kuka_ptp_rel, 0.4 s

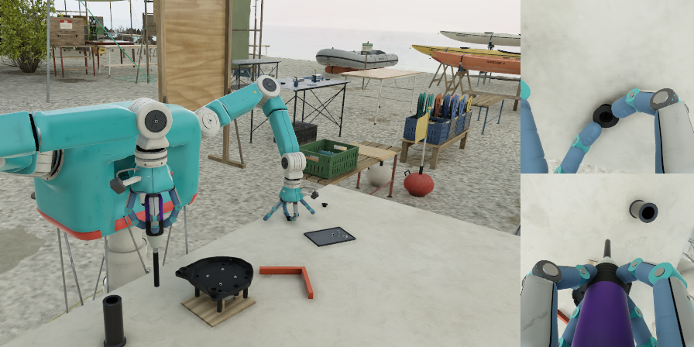R joints 100 67 -72 115 -70 92 108, 399 -209 288, 2 0 -100, -80 60 -1, 28, tips 0 -22 120, 20 0 119, 0 19 119, -21 0 120. L joints 30 109 -73 121 -96 42 -4, 244 530 8, 0 0 -100, 87 -49 0, 19, tips 0 15 112, 96 0 108, 0 -17 113, -96 0 109. Torso joints 396. Base. Camera 1049 -732 675, -57 76 -32, 79 61 5

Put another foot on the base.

R: GRIP(12.8)
L: GRIP(3.5)
L: SET_thumb({thumb_x 0.0, thumb_y -1.1, thumb_z -1.6})
L: SET_index({index_x -7.6, index_y 0.0, index_z 6.1})
L: SET_middle({middle_x 0.0, middle_y 2.8, middle_z -1.9})
L: SET_ring({ring_x 7.2, ring_y 0.0, ring_z 5.7})
